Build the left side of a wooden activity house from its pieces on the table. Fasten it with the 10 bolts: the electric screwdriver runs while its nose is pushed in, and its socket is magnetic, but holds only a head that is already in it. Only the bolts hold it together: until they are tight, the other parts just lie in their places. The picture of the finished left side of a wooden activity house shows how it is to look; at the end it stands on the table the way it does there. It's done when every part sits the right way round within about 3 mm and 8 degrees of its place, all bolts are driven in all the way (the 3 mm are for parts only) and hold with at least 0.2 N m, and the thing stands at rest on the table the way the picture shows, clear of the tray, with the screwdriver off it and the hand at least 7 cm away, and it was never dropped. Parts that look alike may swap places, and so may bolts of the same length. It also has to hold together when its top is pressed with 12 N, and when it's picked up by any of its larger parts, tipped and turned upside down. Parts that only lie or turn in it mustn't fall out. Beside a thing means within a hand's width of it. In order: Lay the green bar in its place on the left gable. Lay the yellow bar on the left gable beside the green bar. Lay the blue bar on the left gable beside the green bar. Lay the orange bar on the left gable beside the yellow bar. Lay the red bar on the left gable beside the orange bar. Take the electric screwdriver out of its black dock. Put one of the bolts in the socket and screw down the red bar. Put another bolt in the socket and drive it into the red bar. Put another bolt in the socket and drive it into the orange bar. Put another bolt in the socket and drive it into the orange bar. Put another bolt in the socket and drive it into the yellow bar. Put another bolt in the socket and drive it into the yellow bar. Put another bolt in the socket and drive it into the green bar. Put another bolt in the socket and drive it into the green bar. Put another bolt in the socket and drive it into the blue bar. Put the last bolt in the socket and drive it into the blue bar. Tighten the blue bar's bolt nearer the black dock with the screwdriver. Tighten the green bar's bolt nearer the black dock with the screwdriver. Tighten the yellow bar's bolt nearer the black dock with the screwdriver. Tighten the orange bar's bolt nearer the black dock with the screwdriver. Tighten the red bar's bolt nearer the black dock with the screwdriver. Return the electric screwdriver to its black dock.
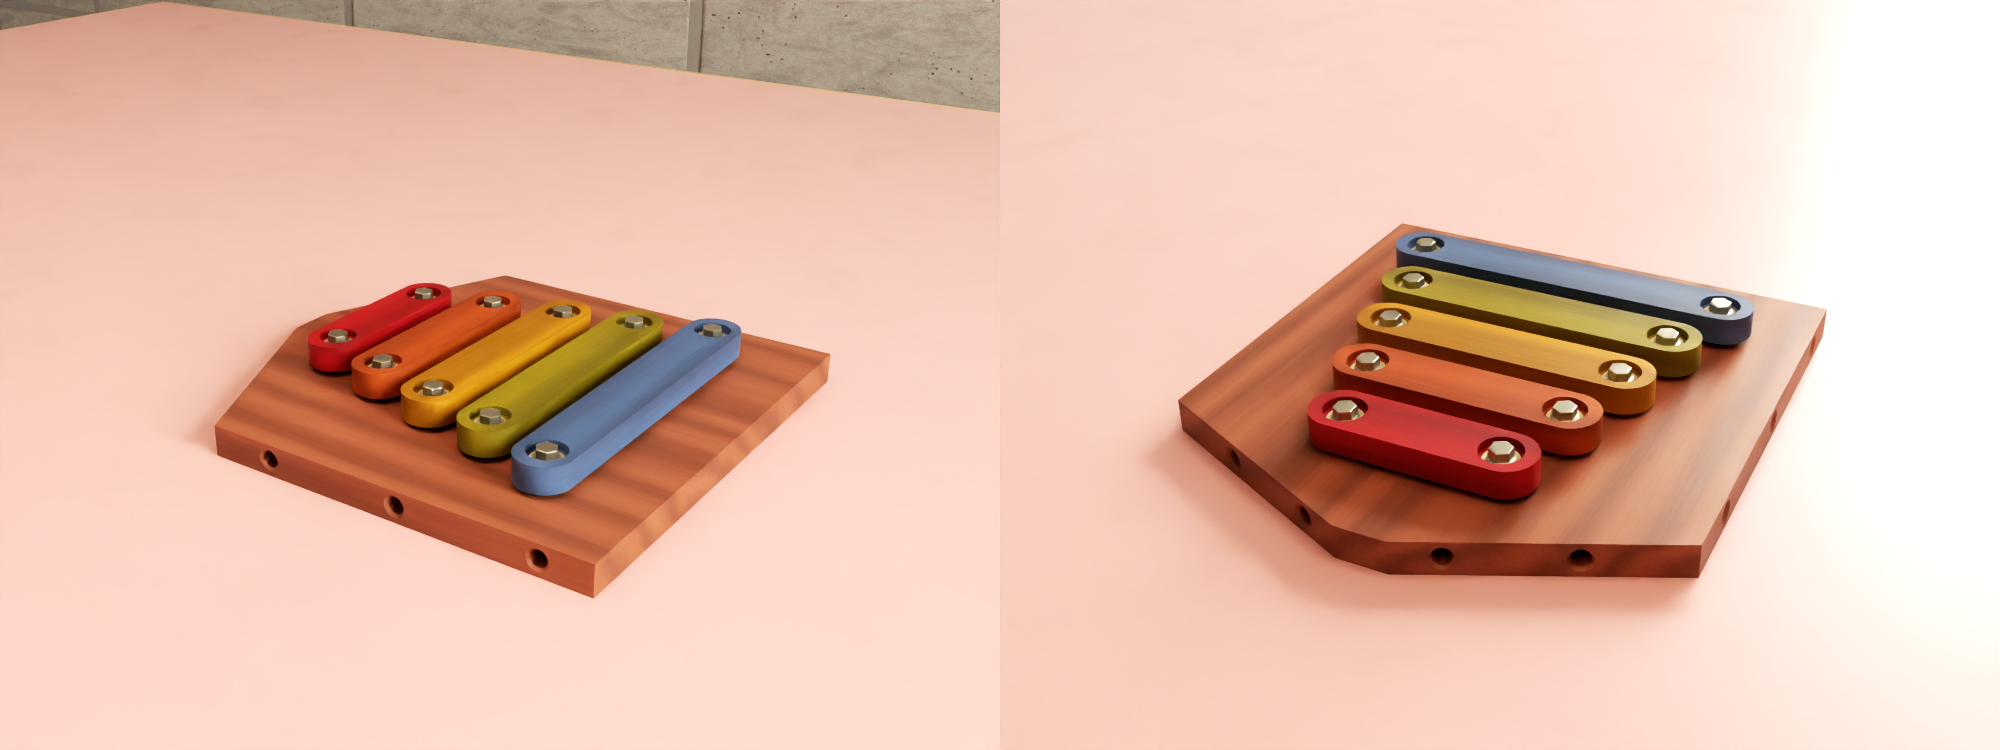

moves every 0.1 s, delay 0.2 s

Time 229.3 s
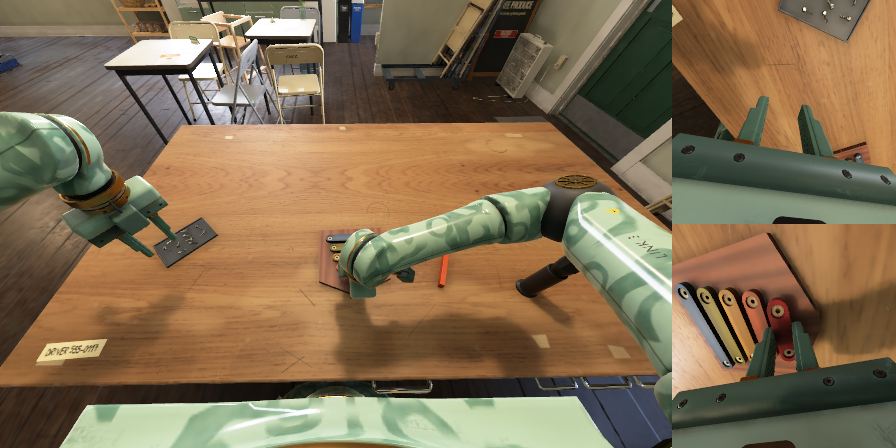C552 R509630307498596528505528404020e580558300 L411593308500600500559500581036e364550254

hold
R500500500500500500514
R500499500500500500509
hold
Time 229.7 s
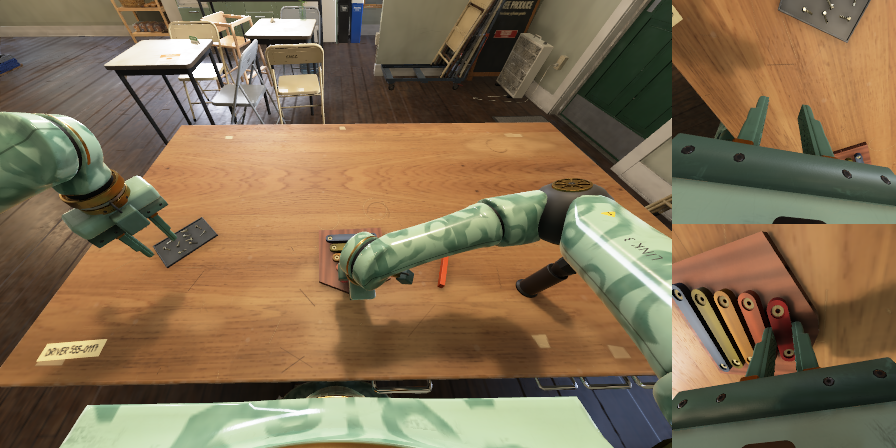C552 R509631307498596528505528404020e579559300 L411593308500600500559500581036e364550254

hold
R500500500
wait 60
R500499500
R500494500
R501488500
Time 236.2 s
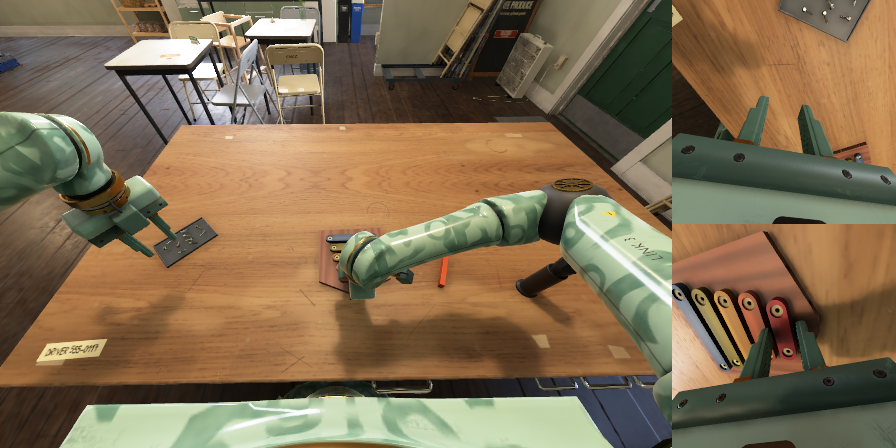C552 R509631307498596528505528404029e579559300 L411593308500600500559500581036e364550254

R503479500e504489502
R506472499
R515468499
R524468498
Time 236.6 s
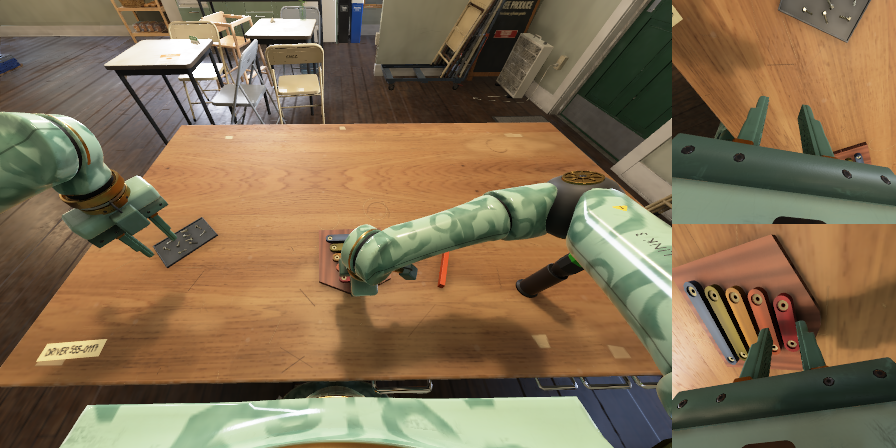C552 R510624307498596528504528404029e580556301 L411593308500600500559500581036e364550254

R534468498
R540469498 L501499499
R543470498
R543471497
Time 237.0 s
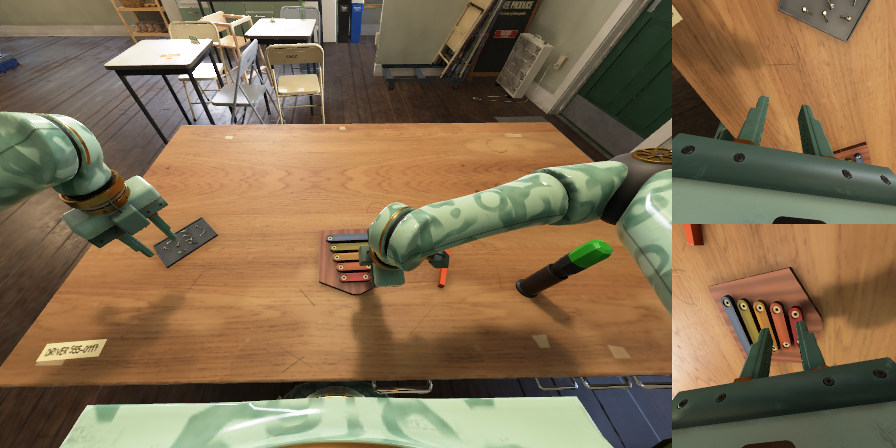C552 R520611306497596528505528404029e590547299 L411593308500600500559500581036e364550254

R543470497
R543470497
R543470497
R540472499
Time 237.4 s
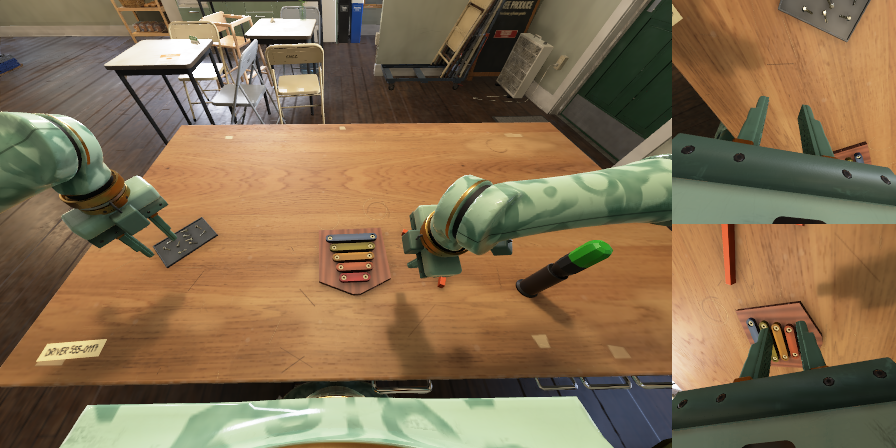C552 R538599305497596528505528404029e609537288 L411593308500600500559500581036e364550254

R526482500
R510494500
hold
R500500500
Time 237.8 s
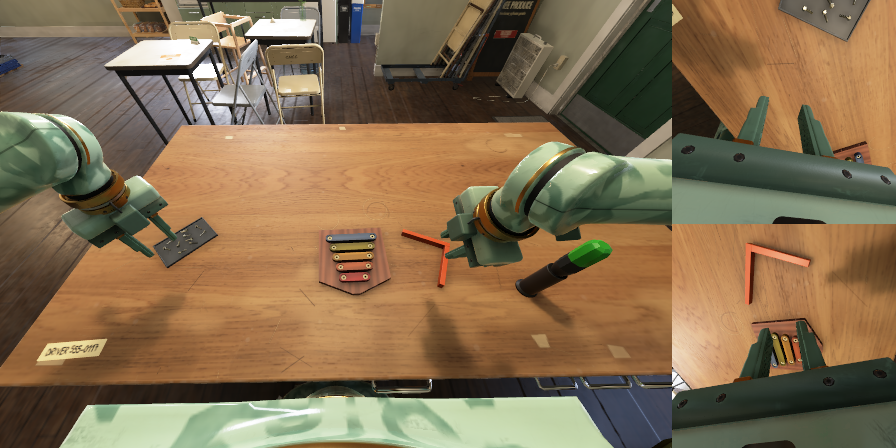C552 R551590305497596528505528404029e622532273 L411593308500600500559500581036e364550254

hold
hold
hold
hold
hold
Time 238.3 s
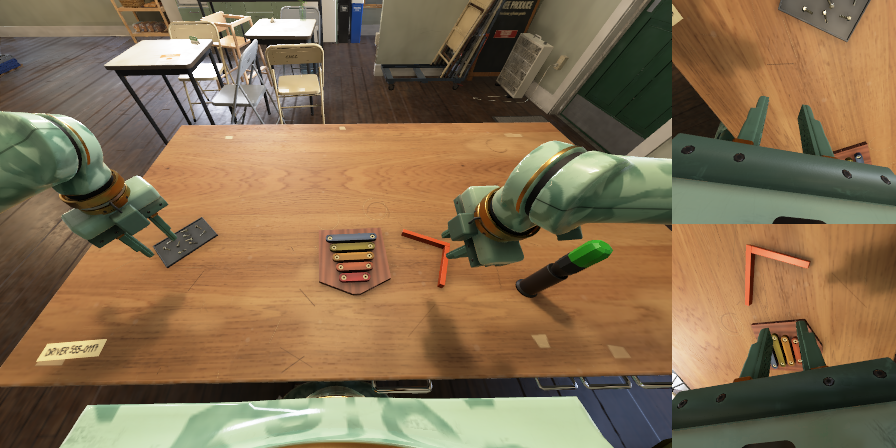C552 R551590305498596528505528404029e623532272 L411593308500600500559500581036e364550254

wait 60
R501499500499502500527
R505496502497506501500
R510492504495513502500
R517486508491523504500
R522481510487531505500
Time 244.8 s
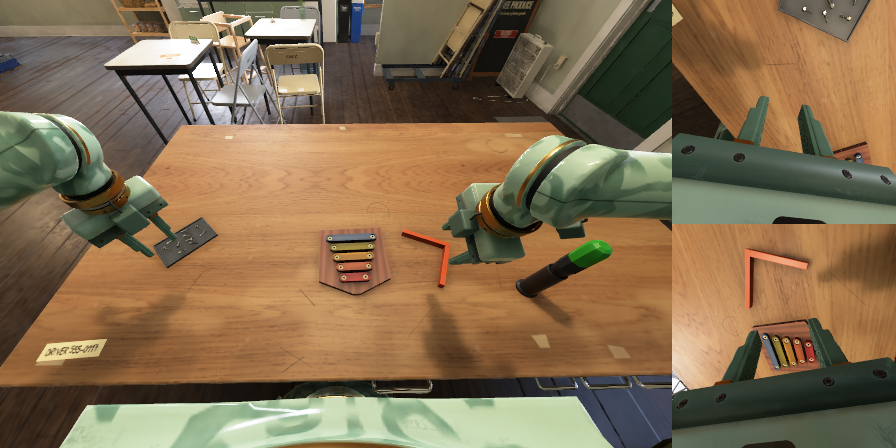C552 R552589306499597525499525403056e623531272 L411593308500600500559500581036e364550254

R526479510486537504500
R527480509487540503500
R527484505490541502500
R527489501493542501500
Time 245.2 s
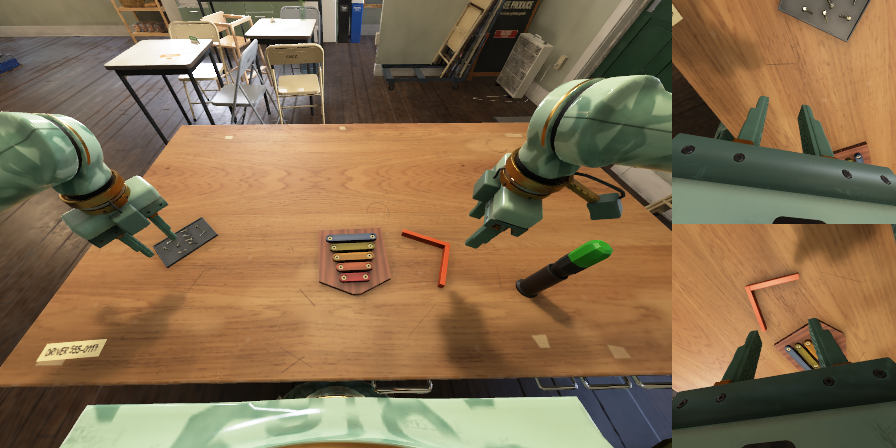C552 R562581310500600508454507412056e624527269 L411593308500600500559500581036e364550254

R528494497497543500500
R527496495499543500500
R527497494500543500500
R526498494500543499500
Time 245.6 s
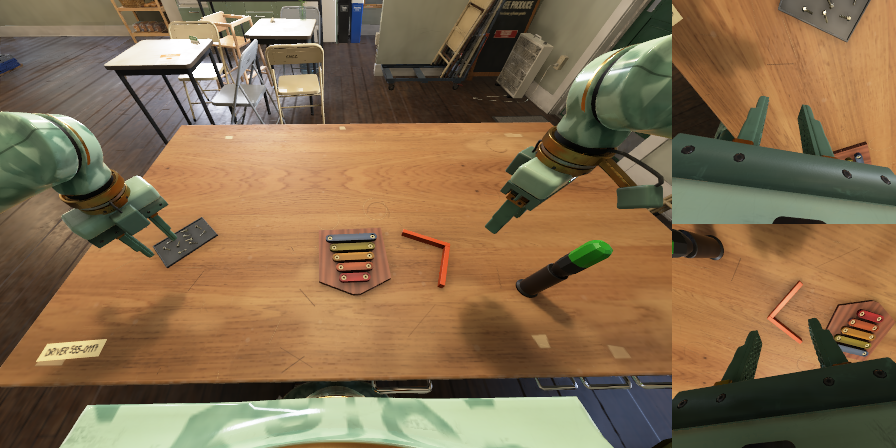C552 R573577310500600500411499454056e627525263 L411593308500600500559500581036e364550254

R526498494500543499500
R527497494500543499500
R527497494500543500500
R526497494500543500500
